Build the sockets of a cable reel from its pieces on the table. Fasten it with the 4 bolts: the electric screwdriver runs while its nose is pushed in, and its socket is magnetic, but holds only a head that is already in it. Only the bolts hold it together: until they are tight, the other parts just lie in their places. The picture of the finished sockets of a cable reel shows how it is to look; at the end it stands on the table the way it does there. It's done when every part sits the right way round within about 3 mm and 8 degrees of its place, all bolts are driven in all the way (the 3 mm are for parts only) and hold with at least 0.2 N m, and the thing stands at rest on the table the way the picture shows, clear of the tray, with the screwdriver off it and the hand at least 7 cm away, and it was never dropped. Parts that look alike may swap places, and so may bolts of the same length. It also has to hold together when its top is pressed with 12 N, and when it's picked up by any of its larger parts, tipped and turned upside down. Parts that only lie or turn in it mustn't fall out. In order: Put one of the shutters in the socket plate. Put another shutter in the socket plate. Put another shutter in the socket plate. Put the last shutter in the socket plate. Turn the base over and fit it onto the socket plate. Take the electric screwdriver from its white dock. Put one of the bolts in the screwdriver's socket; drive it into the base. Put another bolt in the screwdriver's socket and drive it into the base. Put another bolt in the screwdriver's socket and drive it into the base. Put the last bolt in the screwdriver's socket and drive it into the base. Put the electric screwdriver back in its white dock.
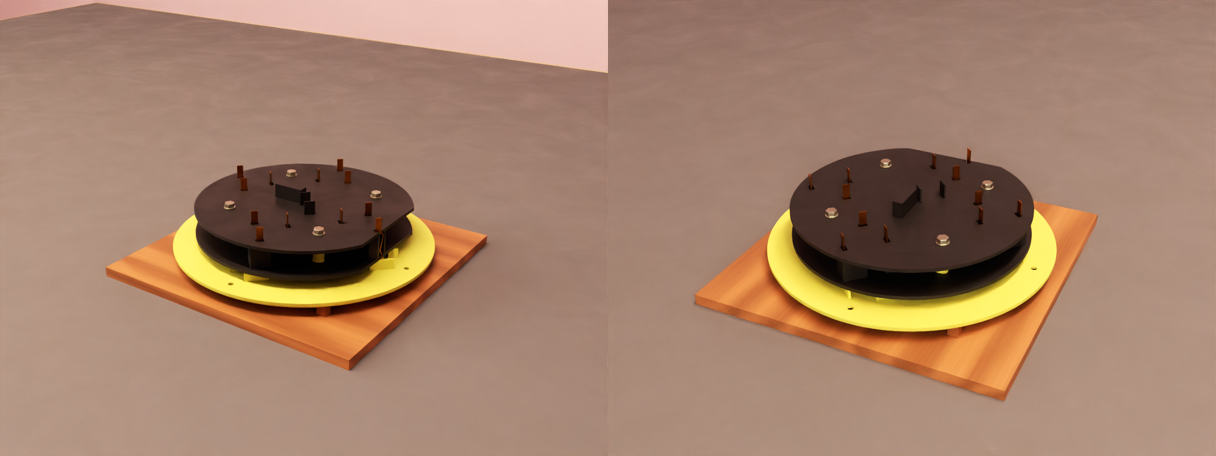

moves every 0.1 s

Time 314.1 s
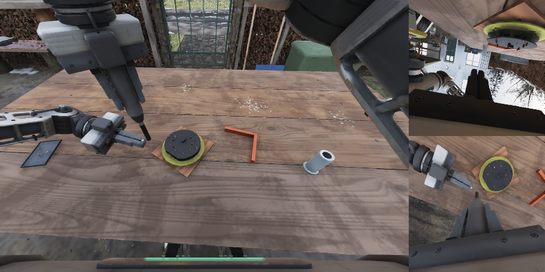C550 R459544308500600499580501559031e530502300 L455580309596524484517499599002e373533262 E500550

L514502497
L506500499500500500500
L501500500
hold
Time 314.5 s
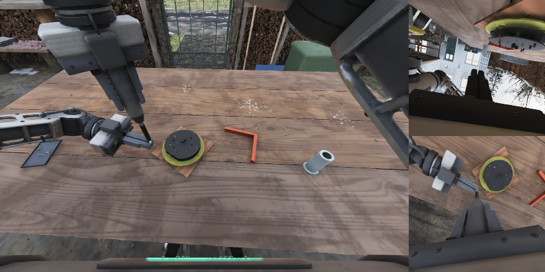C550 R459545308500600499580501560031e530502301 L459580309596523484517501599002e373533264 E500550

hold
L500500500
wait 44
L502497498
L503495496
L502495498
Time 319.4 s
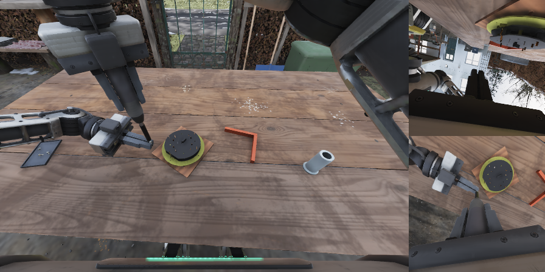C550 R459545308500600499580501560031e530502301 L459579308596523484517500599002e373533263 E500550

L500495500
hold
hold
hold
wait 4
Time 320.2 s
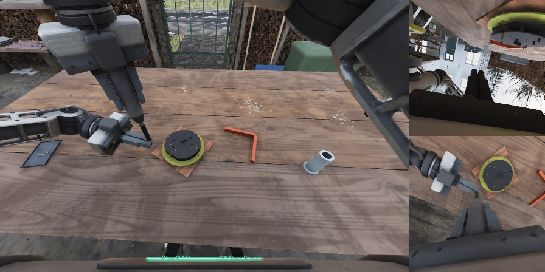C550 R459545308500600499580501560031e530502301 L459578308596523484517500599002e373533262 E500550

hold
L501499500
L501497500
L500494500
L500493500
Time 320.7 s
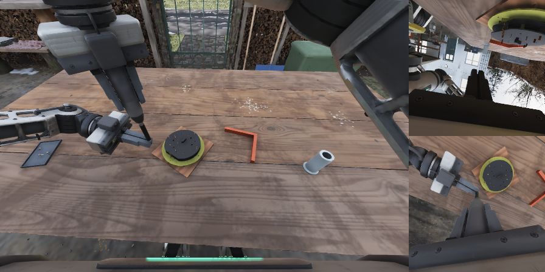C550 R459544308500600499580501560031e530502301 L459577308596524484517501599002e373532262 E500550

L500492500
L500492500
R500502500 L500493500
L501495500500500497500
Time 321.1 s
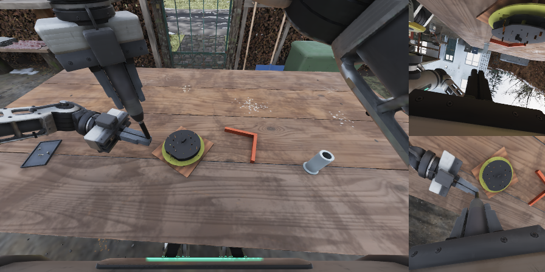C550 R459543308500600500580500560031e530502300 L459575308596524484517500599002e372532261 E500550

R499503500500500500500 L502496500499500493500
L502497500498500489500
L502497500497500486500
L503497500497500486500
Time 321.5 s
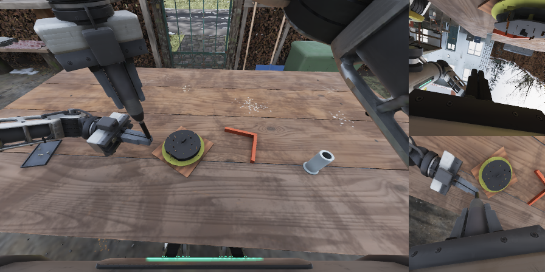C550 R460543308501600500580499559031e530501300 L460575308598508483517501599002e373535263 E500550

L503497499498499489500
L502499499499499493500
L501505499
R499503500 L501507499
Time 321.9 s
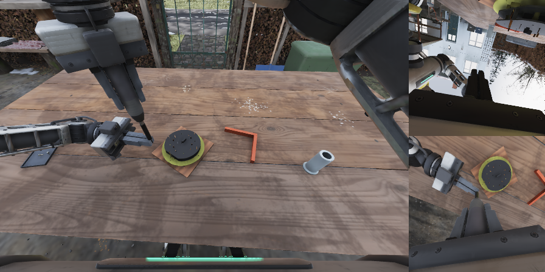C550 R460544308501600500580499559031e530502300 L461576308599499484516500599002e374537265 E500550

L501505499
L501503499500501501500
hold
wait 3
L500502500
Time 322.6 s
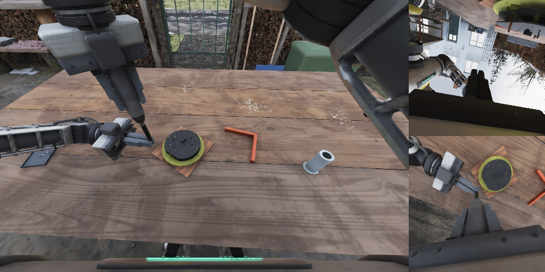C550 R460545308501600499580499559031e530502300 L461576308599499483517500599002e374538265 E500550

L500500500
L500497500
L501495500
L501493500
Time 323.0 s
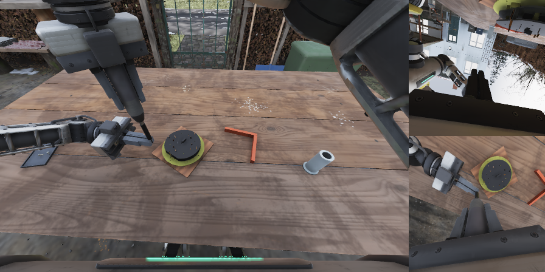C550 R460544308501600500580499559031e530502300 L461575308599500483517500599002e374537265 E500550

L501494500
hold
hold
hold
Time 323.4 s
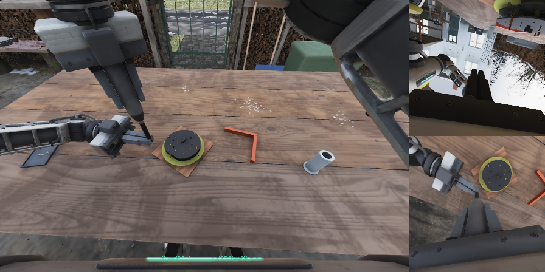C550 R459543308501600500580500559031e530501300 L461574308599501483517500599003e374537265 E500550

L501501500
L500507500
L500507500
L500505500
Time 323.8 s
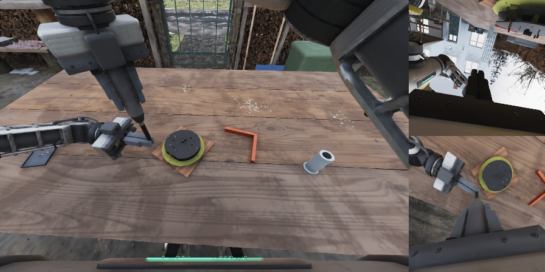C550 R459545308500600500580500559031e530502300 L461576308599499483517500599002e374538265 E500550

hold
hold
hold
hold
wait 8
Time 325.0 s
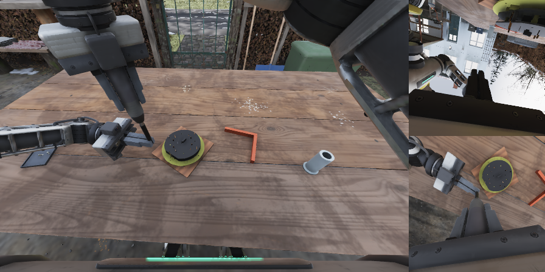C550 R459545308500600500580500559031e530502300 L461576308599499483517500599002e374538265 E500550

hold
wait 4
L500502500500499501514
L500502500500499501510
hold
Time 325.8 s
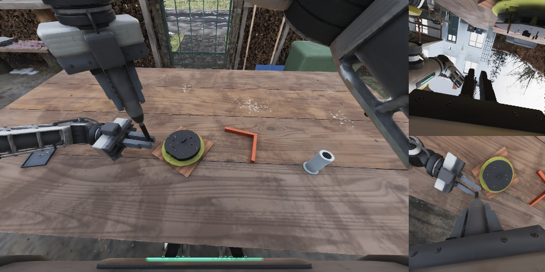C550 R459544308500600500580500559031e530502300 L461577308599500484516500599012e374538265 E500550

hold
R503497501 L500502500
R506493503500500501500 L500505499
R514498508501500502500 L503506503501502503500e504497509
R525510515501500504500 L509505509504505508500
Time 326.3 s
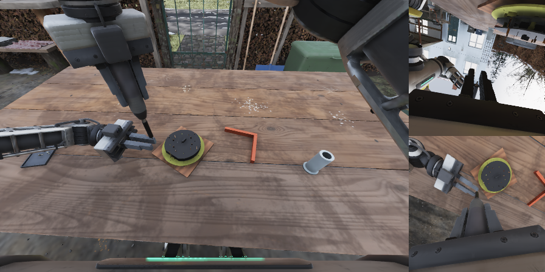C550 R462543310498600500580501560031e534502302 L461578309598502483517500598012e375538267 E500550

R533519519501500506500 L517506516508509515497
R537521519501500506500 L523510522510514521505
R537522519501500505500 L526515526511518524505
R536522520501500505500 L526520528511520524500
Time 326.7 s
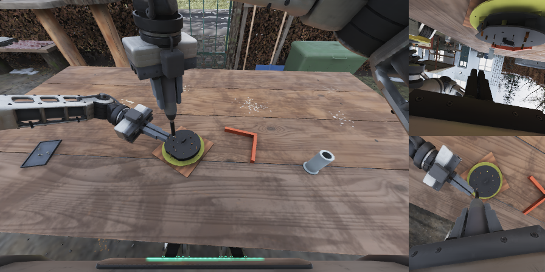C550 R478553319489599502580507560031e554509307 L470583318588533465538495592003e386532284 E500550

R533521519501500505500 L523523525509520521497
R530521517501500505500 L518523521505518516500
R524520513501500504500 L512521515503513511500
R516519508501500503500 L506519507502506505500
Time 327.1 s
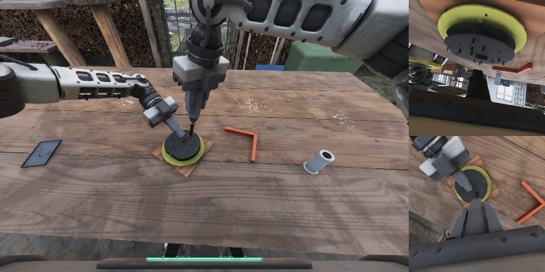C550 R491563326482598504579513560031e570517306 L478593327565556448562500578000e408531300 E500550

R508517504 L501513501
R503514502 L499505500500500500500
R500509500 L500501500
R500503499
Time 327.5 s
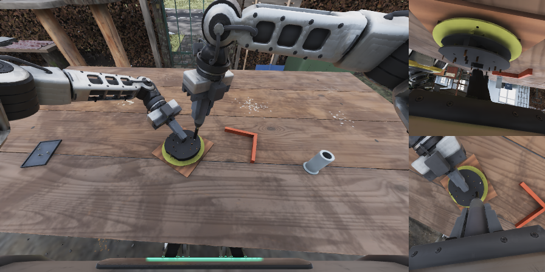C550 R493569327481598504579513560031e573520306 L478596328563557448564500577000e410533301 E500550

hold
hold
hold
hold
hold
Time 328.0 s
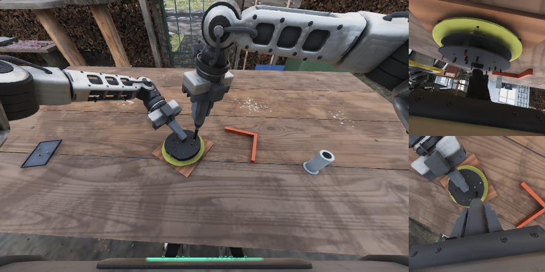C550 R493569327481598504579513560031e573520306 L479596328563557448563500577000e410533301 E500550

hold
hold
hold
hold
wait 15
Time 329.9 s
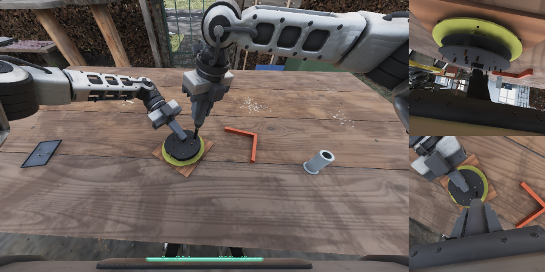C550 R493569327481598504579513560031e573520306 L479596328563557448563500577000e410533301 E500550

hold
hold
hold
hold
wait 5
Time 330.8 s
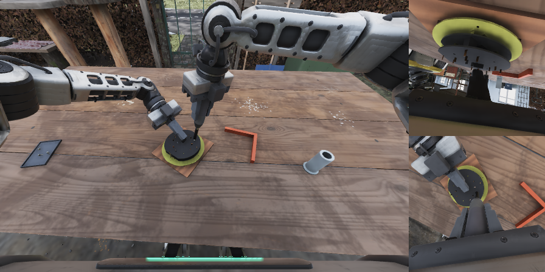C550 R493569327481598504579513560031e573520306 L479596328563557448563500577000e410533301 E500550

hold
hold
hold
hold
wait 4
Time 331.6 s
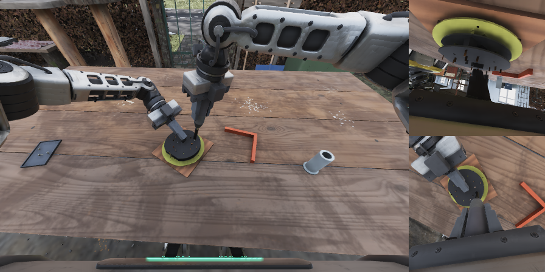C550 R493569327481598504579513560031e573520306 L479596328563557448563500577000e410533301 E500550

hold
hold
hold
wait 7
R500501500 L500502500
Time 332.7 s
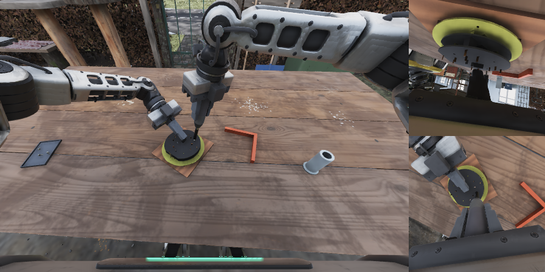C550 R493569327481598504579513560031e573520306 L479596328563557448563500577000e410533301 E500550

R500502500 L500504500
R500502500 L500505500
R500502500 L500505499
R501502500 L499506499
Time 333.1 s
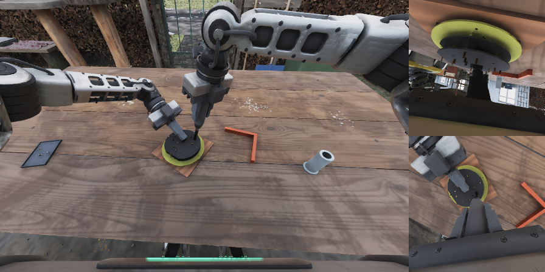C550 R493571327481598504579513560031e573521307 L479597328564557448563500577000e410533302 E500550

Le502498501
R501501500
hold
R501500500
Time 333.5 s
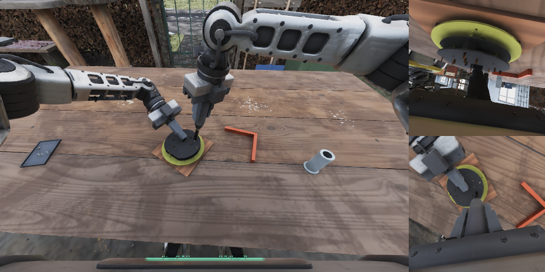C550 R493570327480598504579513560031e574521306 L479596328564556448563500577000e410532302 E500550

hold
R499499501499500497500
R495499502498500494500
R492500503498500492500
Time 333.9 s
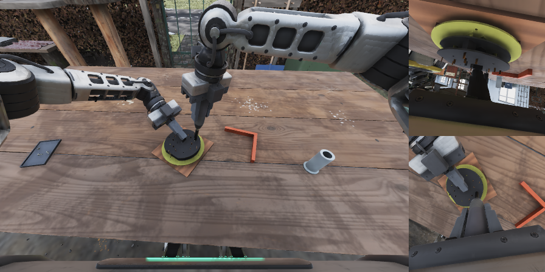C550 R492570328484599503579511560031e571520307 L479596328564556448563500577000e410532302 E500550

R491500503498500491500
R491499503498500491500
R492498503498500492500
R493499502499500494500
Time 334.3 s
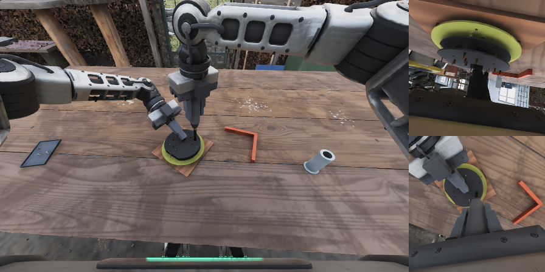C550 R489570328496600500580503559031e559518309 L479596328564556448563500577000e411532302 E500550

R495500502500500496500
hold
hold
hold
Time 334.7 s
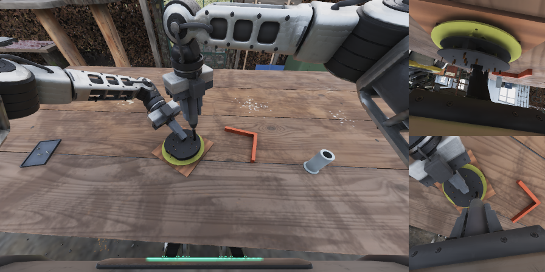C550 R487570329500600499580500559031e556518309 L478596328564556448563500577000e411532302 E500550

hold
hold
hold
hold
hold
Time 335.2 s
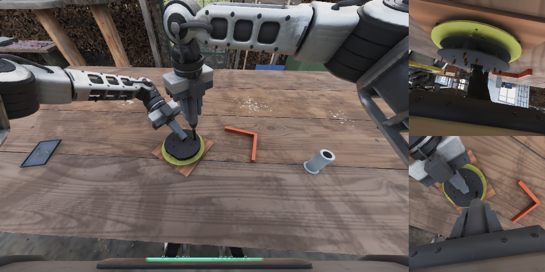C550 R487570329500600499580500559031e556518309 L478596328564556448563500577000e410532302 E500550

R500502501
R500505501 L500507499
R500508501
R500509501 L499508499
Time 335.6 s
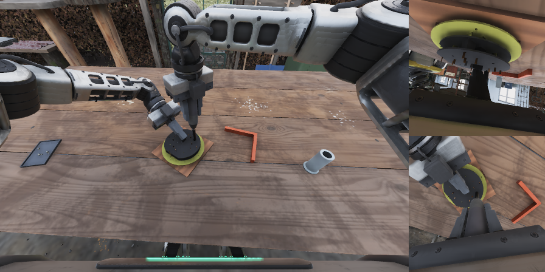C550 R487571329500600500580500559031e556518309 L479596328564556448563499577000e411532302 E500550

R500508501 L499508499
hold
R500508501
hold
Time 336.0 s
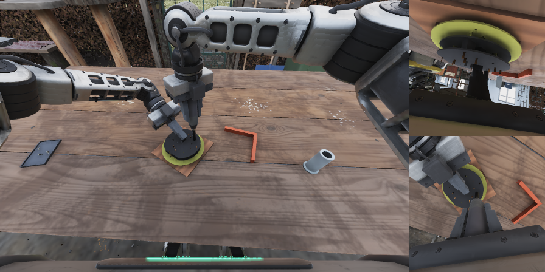C550 R487572329500600500580500559031e556518309 L479596328564556448563499577000e411532302 E500550

R500509501 L499509499
hold
hold
L499508499
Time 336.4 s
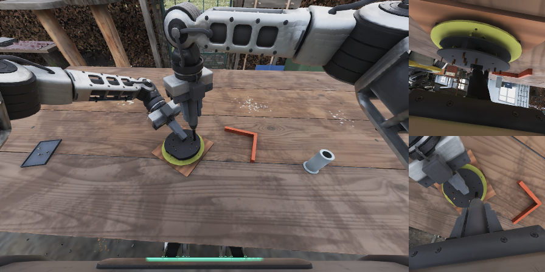C550 R487572329500600500580500559031e556518309 L479596328564556448563499577000e411532302 E500550

hold
R500509501
L499509499
hold
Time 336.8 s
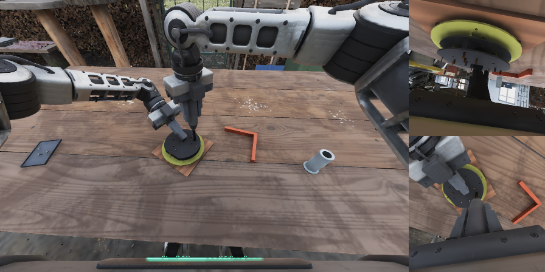C550 R487572329500600500580500559031e556519309 L479596328564556448563499577000e411532302 E500550

hold
L499508499
hold
R500509501
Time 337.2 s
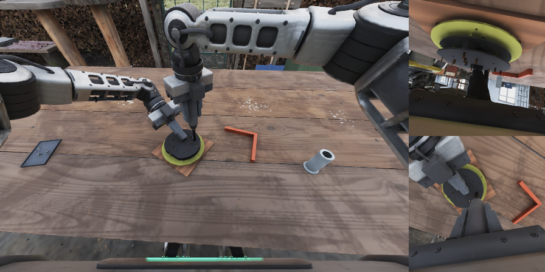C550 R487572329500600500580500559031e556519309 L479596328564556448563499577000e411532302 E500550

L499509500
hold
hold
R500509501 L499508499
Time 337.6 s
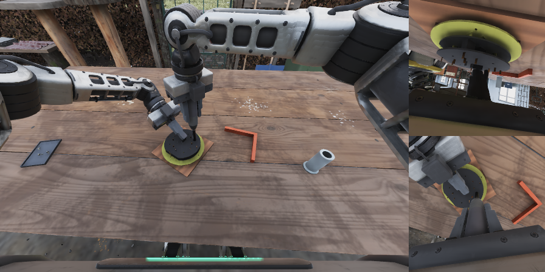C550 R487572329500600500580500559031e556519309 L479596328564556448563499577000e411532302 E500550

hold
hold
R500509501
hold
